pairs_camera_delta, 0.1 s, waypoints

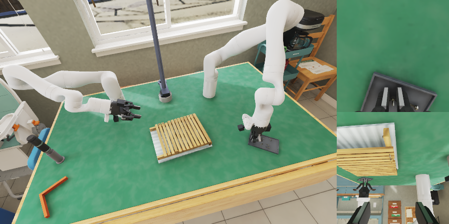R -175 -1 863, 89 16 42, -20 -70 69, 62. L 477 146 859, 19 68 70, 11 -73 68, 10. Camera 795, -10 -69 -72

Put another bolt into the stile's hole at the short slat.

R: position x=+1 y=+0 z=+0 | L: position x=+0 y=+2 z=+2 grip=-5
